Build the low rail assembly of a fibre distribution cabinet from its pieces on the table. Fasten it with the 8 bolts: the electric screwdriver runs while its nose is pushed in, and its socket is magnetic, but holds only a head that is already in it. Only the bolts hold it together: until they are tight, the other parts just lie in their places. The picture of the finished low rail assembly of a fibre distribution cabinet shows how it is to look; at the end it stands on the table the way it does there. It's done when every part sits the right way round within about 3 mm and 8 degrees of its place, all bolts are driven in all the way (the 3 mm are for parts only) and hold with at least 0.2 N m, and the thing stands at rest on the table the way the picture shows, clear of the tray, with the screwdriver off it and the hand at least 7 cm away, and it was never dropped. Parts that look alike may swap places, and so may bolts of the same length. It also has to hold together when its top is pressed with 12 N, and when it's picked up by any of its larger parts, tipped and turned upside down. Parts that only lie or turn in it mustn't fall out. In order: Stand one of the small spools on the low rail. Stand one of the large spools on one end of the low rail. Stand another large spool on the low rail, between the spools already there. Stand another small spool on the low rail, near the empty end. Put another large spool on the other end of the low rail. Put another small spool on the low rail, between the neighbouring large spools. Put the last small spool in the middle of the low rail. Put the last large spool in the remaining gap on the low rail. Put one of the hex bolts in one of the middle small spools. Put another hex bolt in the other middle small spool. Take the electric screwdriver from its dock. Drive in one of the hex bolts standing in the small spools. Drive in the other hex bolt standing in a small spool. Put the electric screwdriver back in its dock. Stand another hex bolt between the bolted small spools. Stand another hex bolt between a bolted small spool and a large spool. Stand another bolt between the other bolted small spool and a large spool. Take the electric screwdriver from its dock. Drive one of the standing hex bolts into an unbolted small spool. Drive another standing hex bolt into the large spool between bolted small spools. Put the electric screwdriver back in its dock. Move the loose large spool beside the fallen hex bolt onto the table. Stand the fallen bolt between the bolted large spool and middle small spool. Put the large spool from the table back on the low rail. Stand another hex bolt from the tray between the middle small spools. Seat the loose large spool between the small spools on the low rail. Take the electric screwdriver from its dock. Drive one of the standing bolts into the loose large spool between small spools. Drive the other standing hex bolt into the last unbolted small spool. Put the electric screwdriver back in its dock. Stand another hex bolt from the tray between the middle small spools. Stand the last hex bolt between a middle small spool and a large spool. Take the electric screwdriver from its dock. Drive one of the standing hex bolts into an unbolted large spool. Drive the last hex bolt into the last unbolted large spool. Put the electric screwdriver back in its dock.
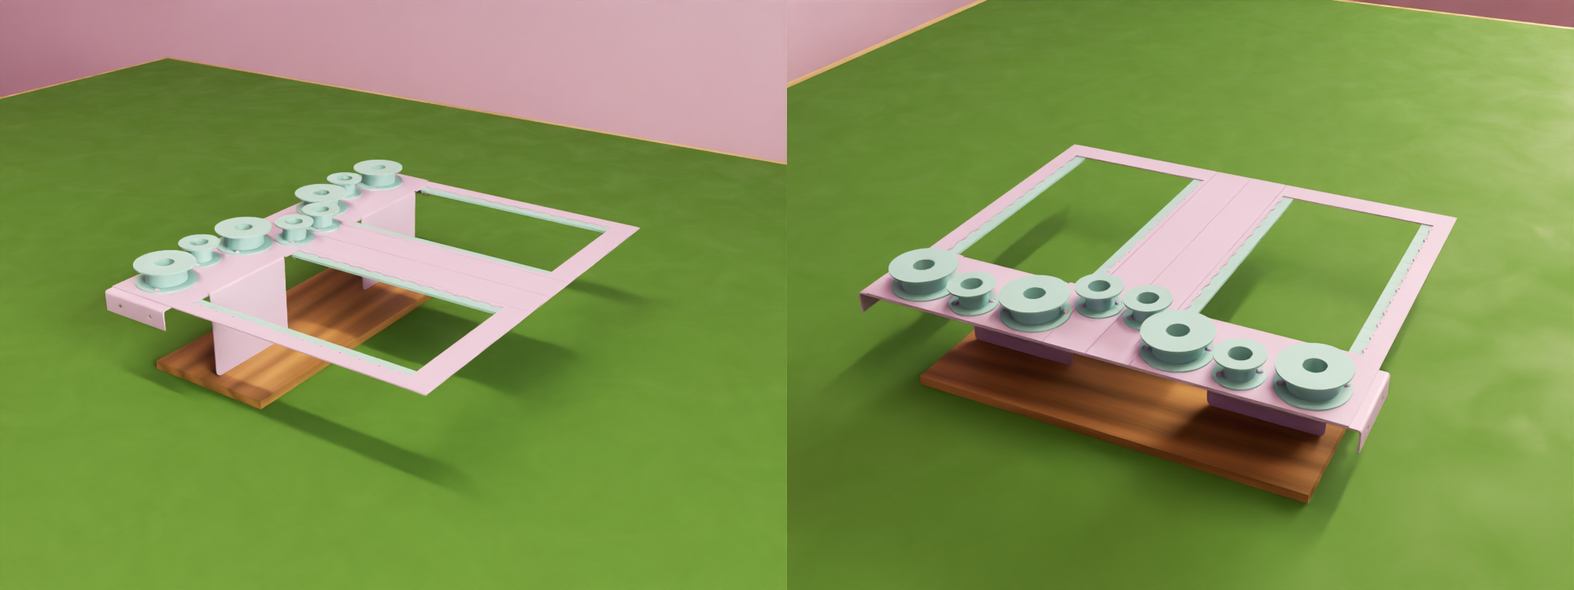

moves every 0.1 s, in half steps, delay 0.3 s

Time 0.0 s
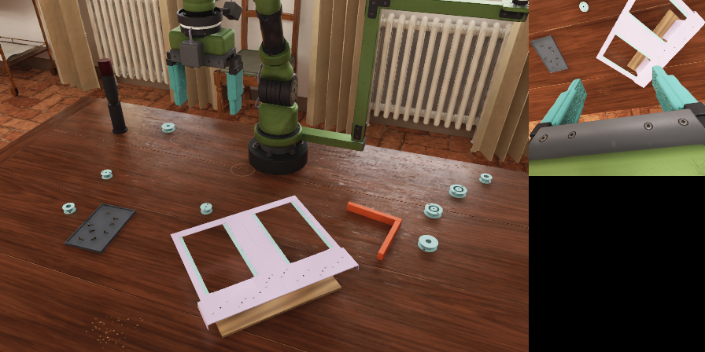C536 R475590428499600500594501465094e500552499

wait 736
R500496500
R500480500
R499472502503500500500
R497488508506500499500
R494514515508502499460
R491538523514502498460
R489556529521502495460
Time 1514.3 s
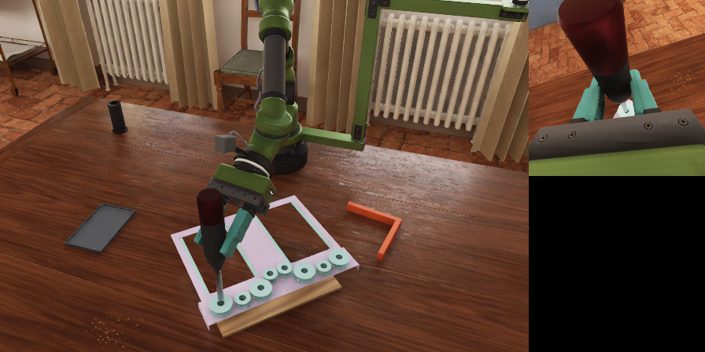C536 R479625375458551425413500549038e506557485

hold
hold
hold
hold
hold
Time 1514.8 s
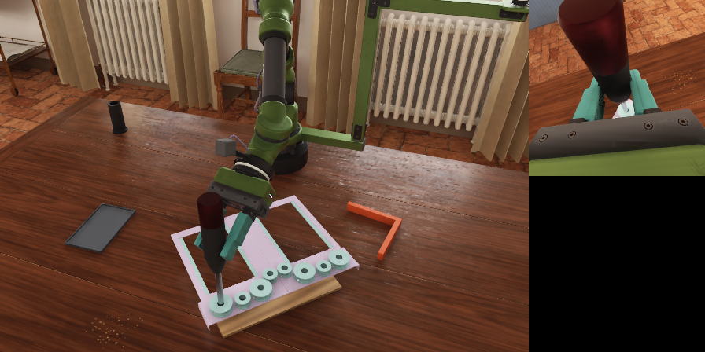C536 R479627375458551425413500549038e506557485

hold
hold
hold
hold
hold
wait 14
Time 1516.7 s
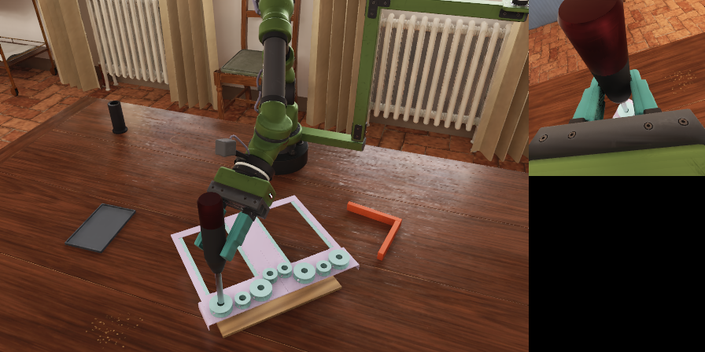C536 R479627375458551425413500549038e506557485

hold
hold
hold
hold
hold
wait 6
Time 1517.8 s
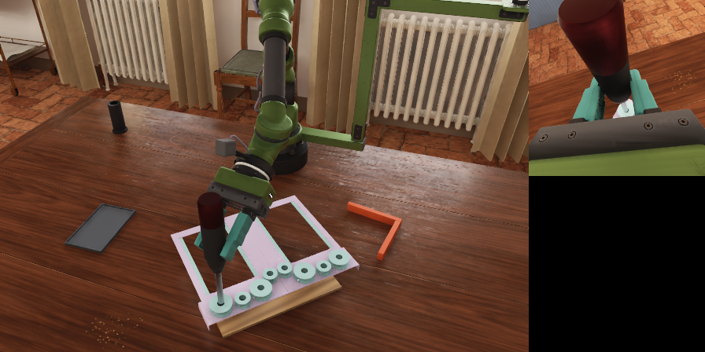C536 R479627375458551425413500549038e506557485

hold
hold
hold
hold
hold
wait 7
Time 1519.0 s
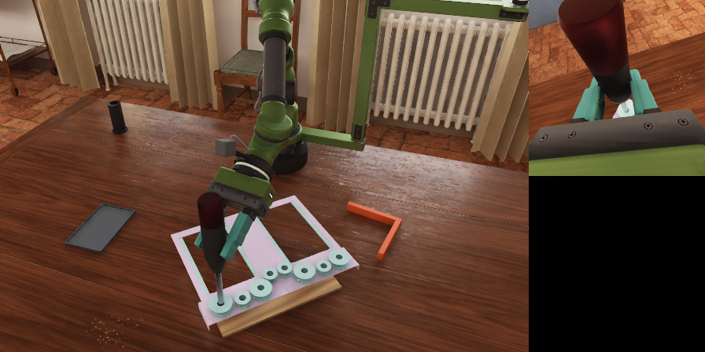C536 R479627375458551425413500549038e506557485

hold
hold
hold
hold
hold
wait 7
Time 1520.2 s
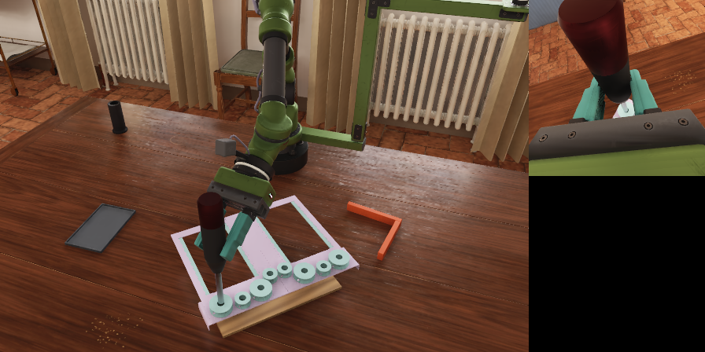C536 R479627375458551425413500549038e506557485

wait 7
R500500500
R500504500
R500506500
R500506500
R500506500
R500504500
R500504500
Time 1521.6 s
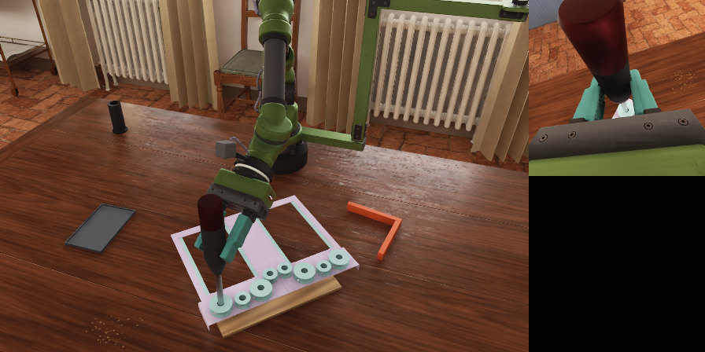C536 R479628375458551425413500549038e506558484

R500504500
R500504500
R502506501
R500506503502502501500
R500504500
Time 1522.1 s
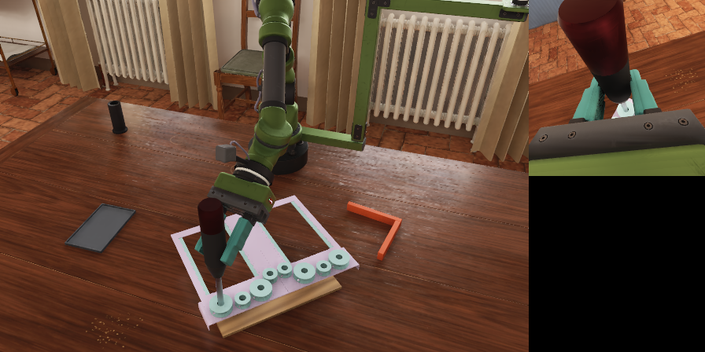C536 R479630375458551425413500549038e506558483

hold
hold
hold
R499502502
hold
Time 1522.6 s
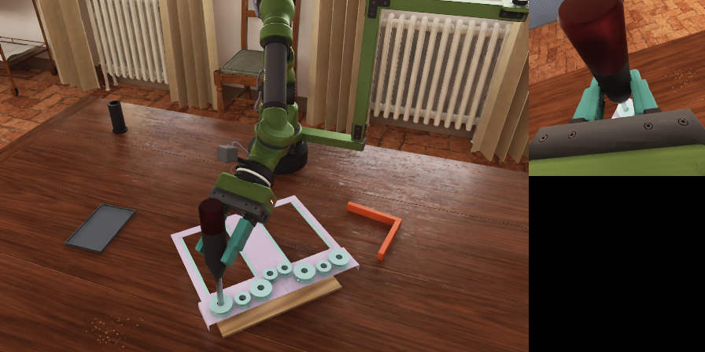C536 R479630375457551426413499550038e507558483

hold
hold
hold
hold
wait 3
Re508500499
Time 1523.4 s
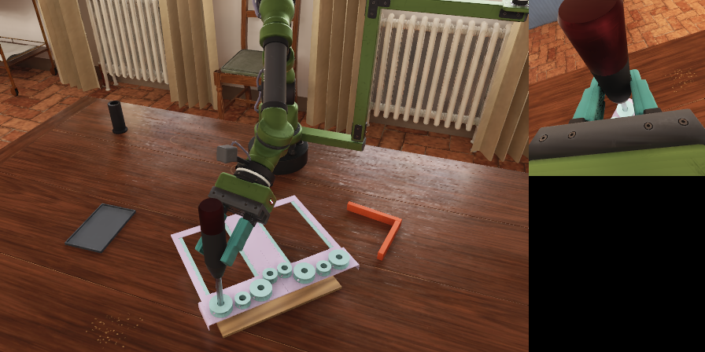C536 R479630375457551426413499550038e507558483

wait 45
R500502500
R500504500
R500506500
R500506500
R500506500
R500508500
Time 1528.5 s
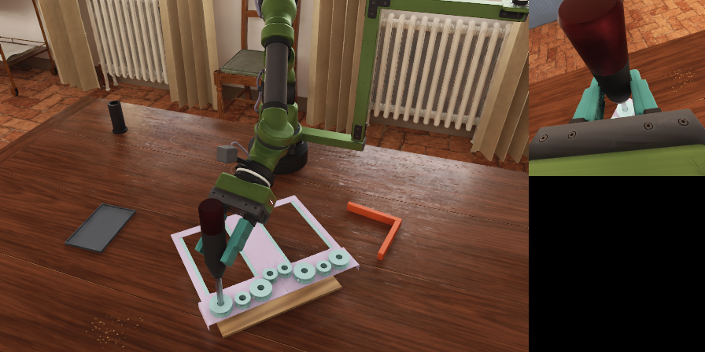C536 R479630375457551426413499550038e508558483

hold
hold
R500506500
hold
R500508500
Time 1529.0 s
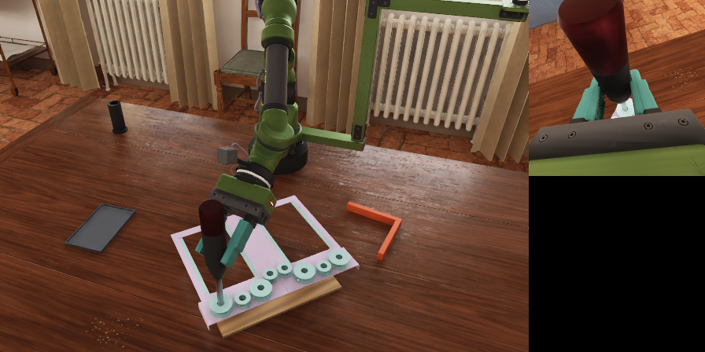C536 R479630375457551426413499550038e508559483

hold
hold
hold
hold
R500508500
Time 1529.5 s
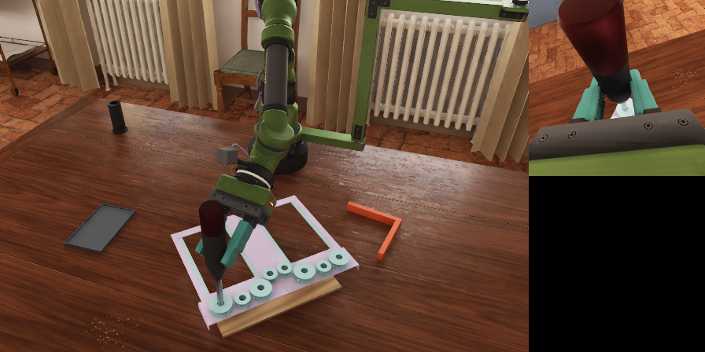C536 R479631375457551425413499550038e508559483

hold
hold
hold
R500508500
hold
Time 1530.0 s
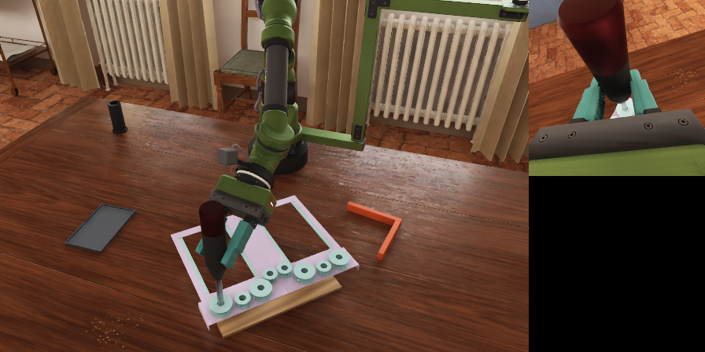C536 R479631375457551425413499550038e508559483

hold
R500508500
hold
hold
R500508500
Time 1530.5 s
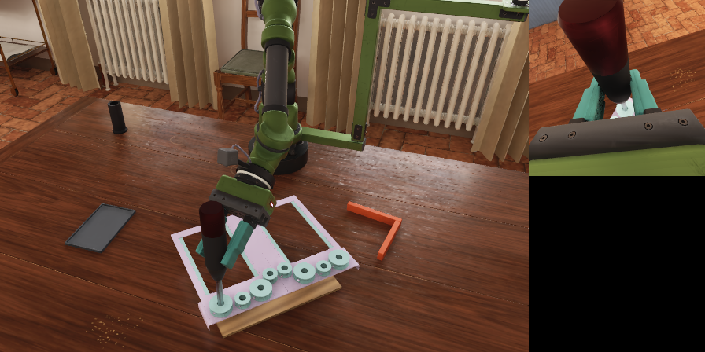C536 R479631375457551425413499550038e508559483

hold
hold
R500508500
hold
hold
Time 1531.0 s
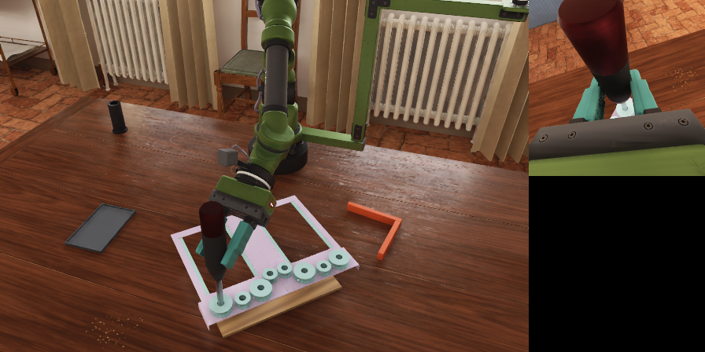C536 R479631375457551425413499550038e508559482

R500508500
hold
R500508500
hold
R500508500
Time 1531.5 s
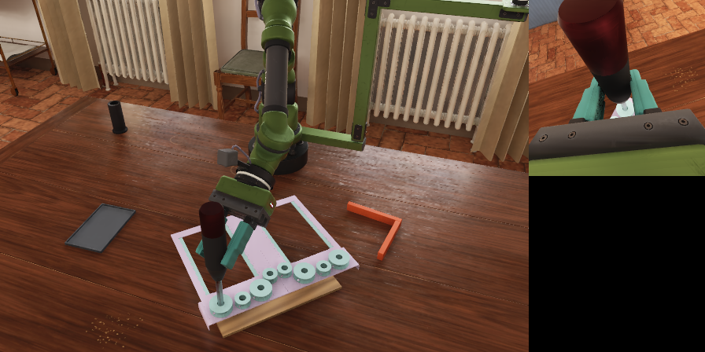C536 R479631375457551426413499550038e508559482

hold
R500510500
hold
hold
hold
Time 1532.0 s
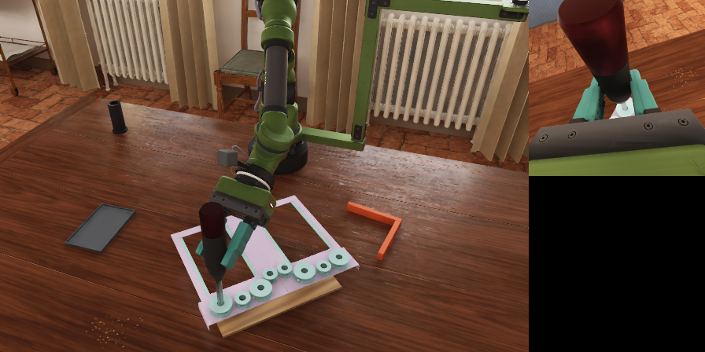C536 R479632375458551425413499549038e508559482

hold
hold
Re511504495
hold
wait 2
R500508500
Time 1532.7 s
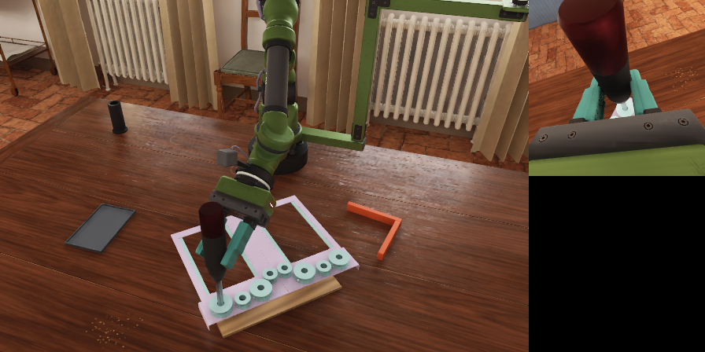C536 R479632375457551425413500550038e509559482

R500502500500496500500
R501494498500494500500
R500492497503494500500
R500496497500492500500
hold
R500496497
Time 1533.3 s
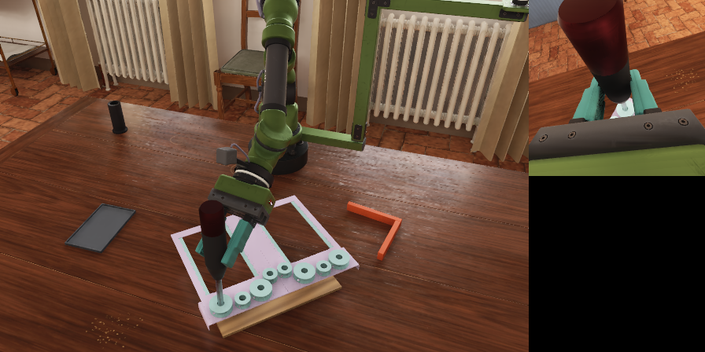C536 R479631375459551424412499547038e509558483

R500494497
hold
R501492498
R501490498
hold
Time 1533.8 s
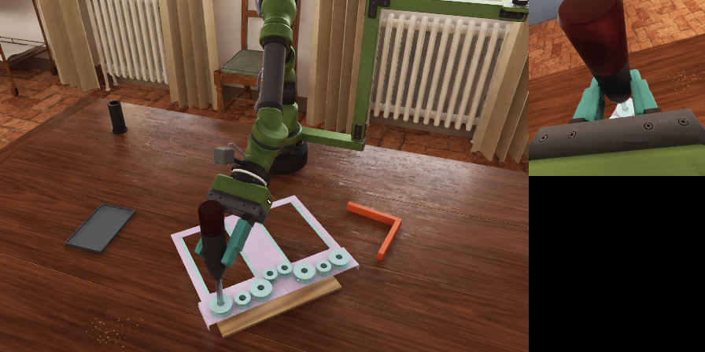C536 R479631375462552423410499545038e508558484

R500490500
hold
R500498500500500500500
hold
R500498500
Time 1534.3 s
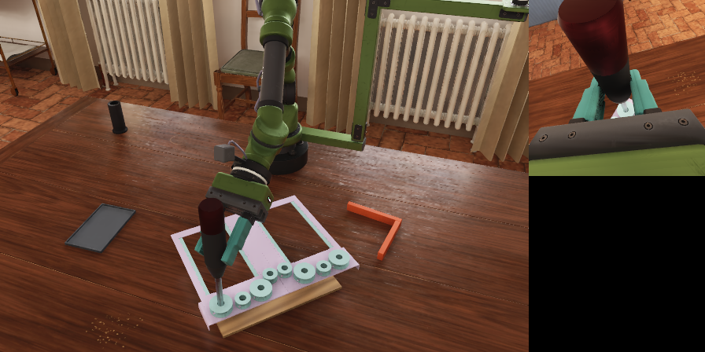C536 R479629375461551423410499545038e508558484

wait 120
R500496500
R500478500
R499458502500502500500
R491448513500508500500
R478444524500516500500
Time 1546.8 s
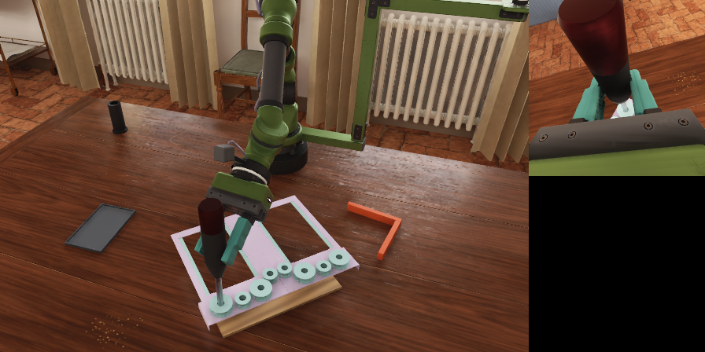C536 R479629375462551423410499545038e508558484

R461438539500524500500
R449436552500530500500
R440440565499532502500
R436446575499532502500
R433456582500534500500
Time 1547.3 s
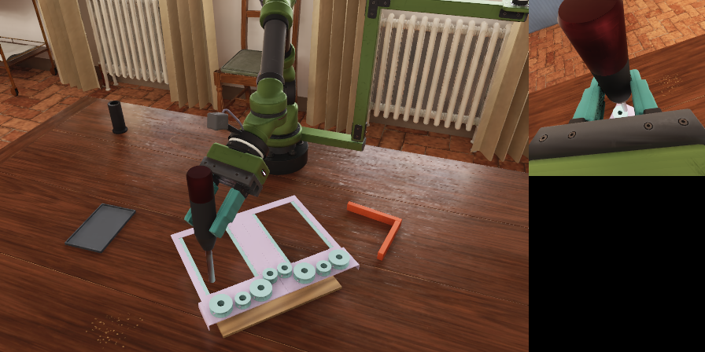C536 R476617378455552427415499552038e508554492

R435468589500534500500
R433480592499534502500
R433488592499534502500
R435494594500536500500
R436498595502536501500
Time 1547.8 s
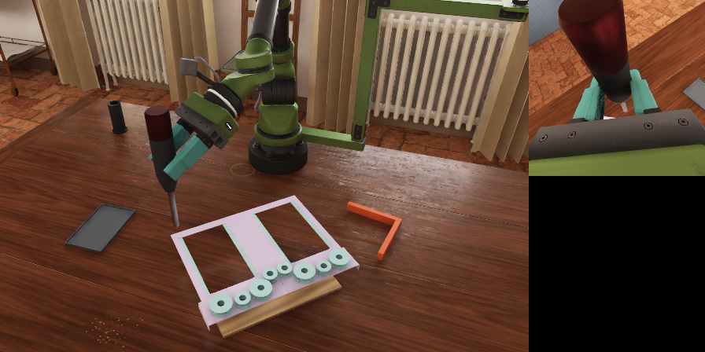C536 R459603398435551444435500576038e507550505

R435500596502534501500
R435498596499534502500
R438498596499534502500
R441498595500534500500
R443500599500534500500
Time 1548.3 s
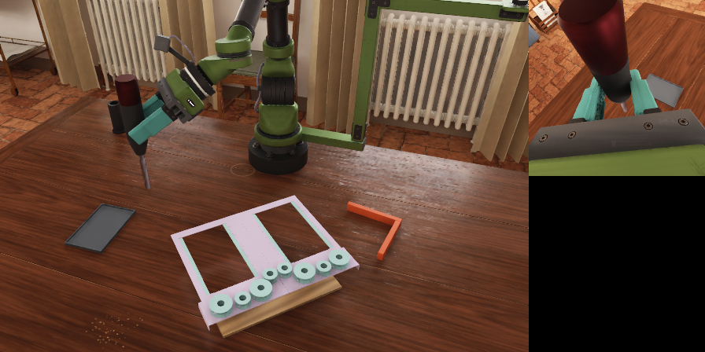C536 R439601427419551471466499594038e506548515

R446500602502534501500
R449498601502534501500
R450496599500534500500
R449498598500534500500
R450498597500534500500
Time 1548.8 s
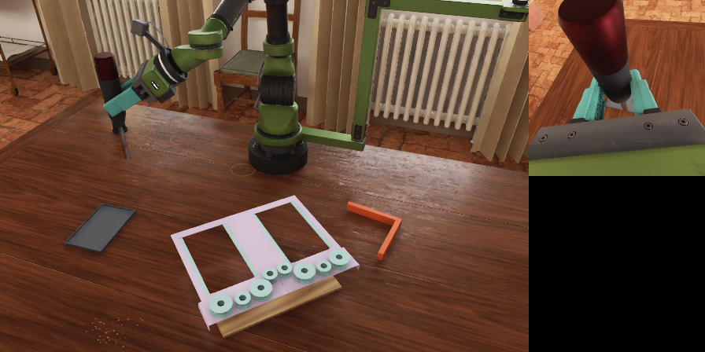C536 R422601454414551499498499600038e506548521

R450498597500534503500
R449498598500534503500
R452498601500534500500
R458498602500534500500
R460496603500534500500
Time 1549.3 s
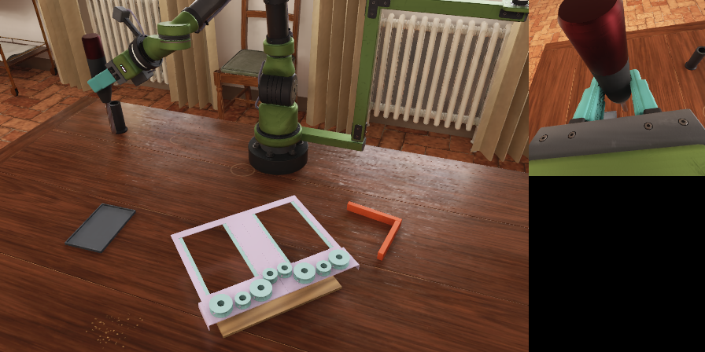C536 R408601482418551526531500595038e505548521

R461498605502534501500
R463498606502534501500
R466496608502534501500
R470498606500532500500
R472502603500532500500
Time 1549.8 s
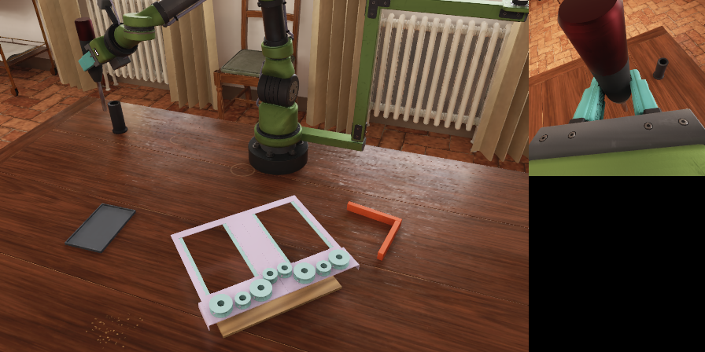C536 R395601511431551552560500580038e501549516

R471506601502534501500
R470514599502534501500
R477526596499534502500
R484538593502532501500
R489554582502532501500
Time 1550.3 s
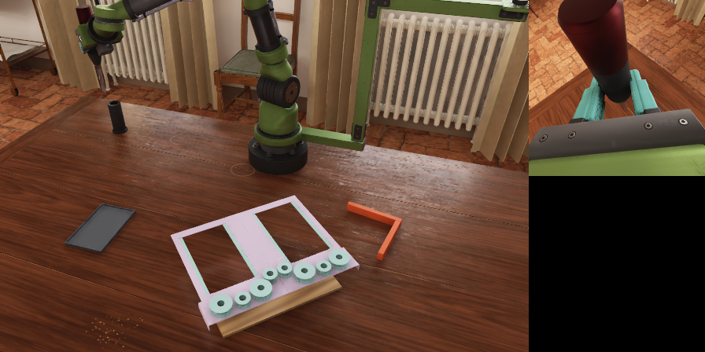C536 R386602540452551571583499556038e489552507

R492568568500532500500
R497580542500524500500
R502590518500516500500
R503596502500508500500
R504594498
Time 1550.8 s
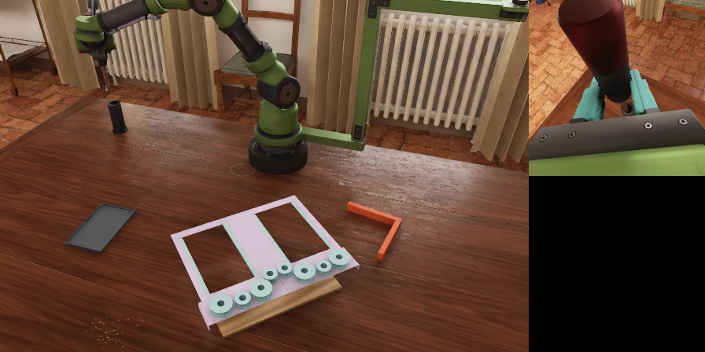C536 R382615565477551583596500527038e468562502

R504576498
R501556498
R500536497
R498520499
R498512499
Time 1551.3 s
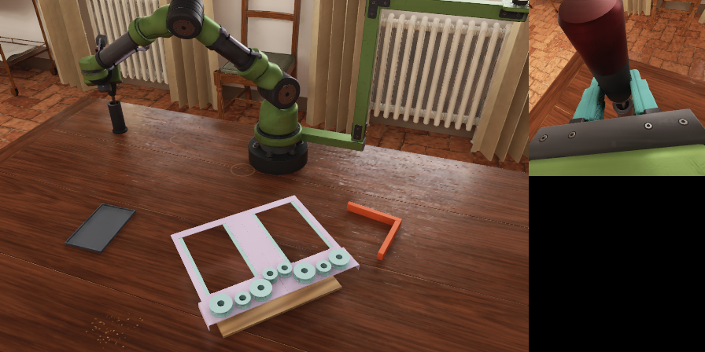C536 R383638567483551584598500520038e457572498

R500510500502500501524
hold
hold
hold
R502498501501502498500
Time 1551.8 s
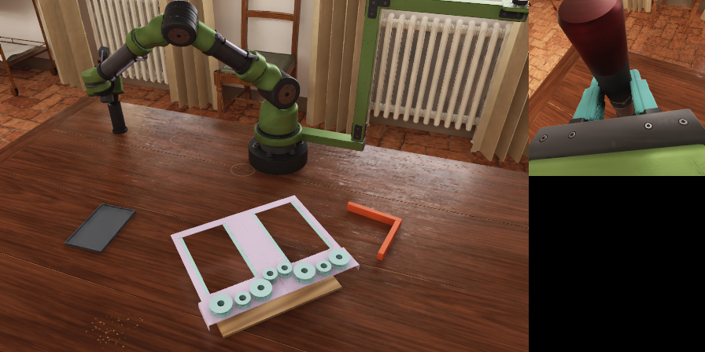C536 R382646567483551584598500520038e454576497

R500502500
hold
hold
hold
hold
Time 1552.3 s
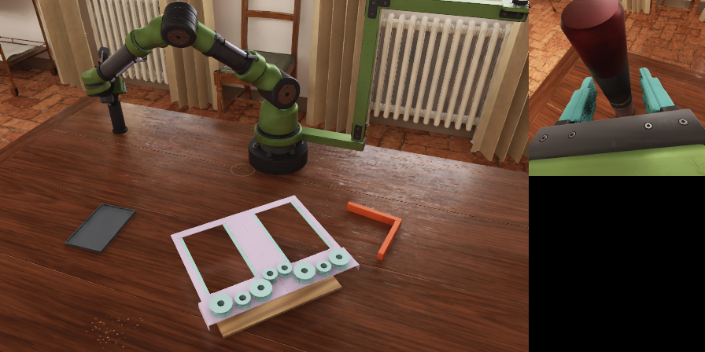C536 R383646567484551585598499519062e454576496

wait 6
R501498491
R503496478
R506492463
R510486451
R509484445
R510488451
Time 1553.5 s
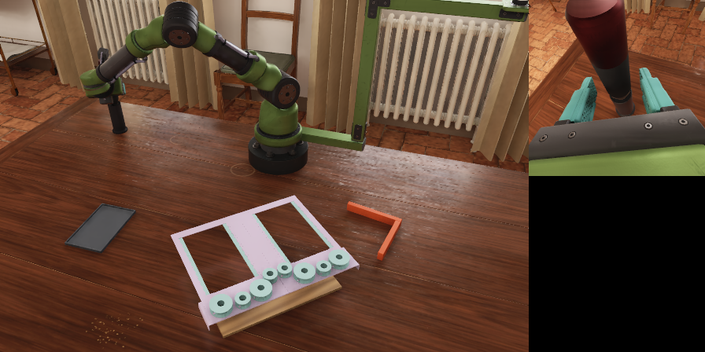C536 R383646565483551585598499520062e455576495

R509492460
R508494471
R505494482
hold
hold
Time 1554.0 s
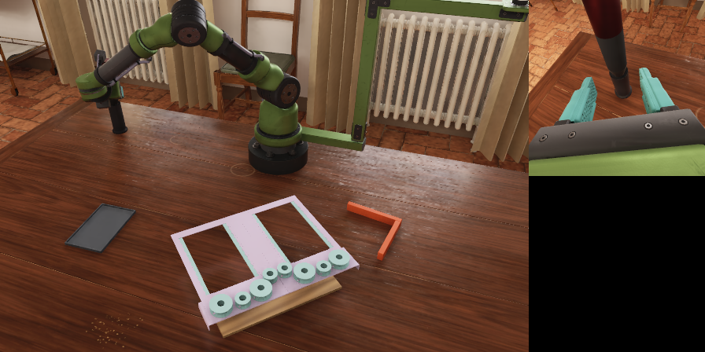C536 R385642551483551585598499520062e460573490

hold
hold
hold
hold
hold
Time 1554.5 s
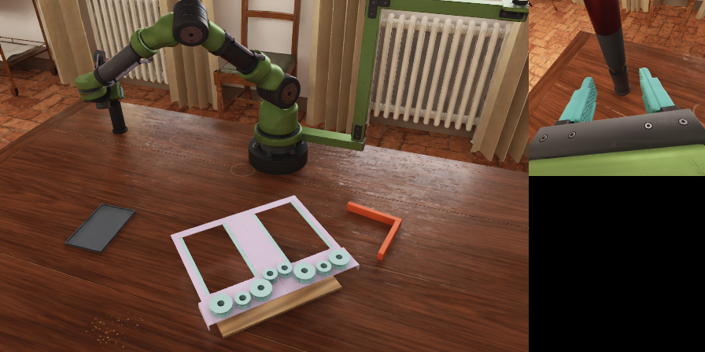C536 R386642550484551585598499519062e461573490

hold
hold
hold
hold
hold
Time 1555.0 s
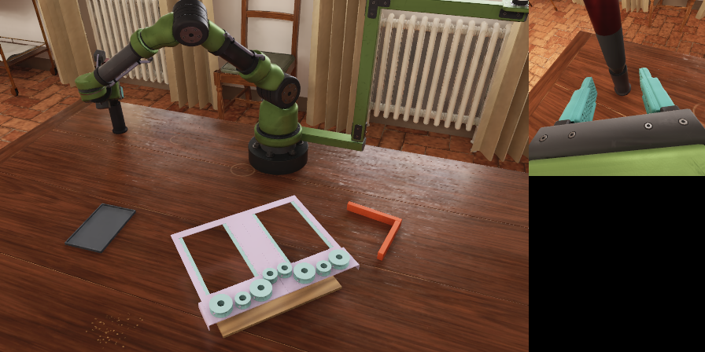C536 R386642550484551585598499519062e461573490

done
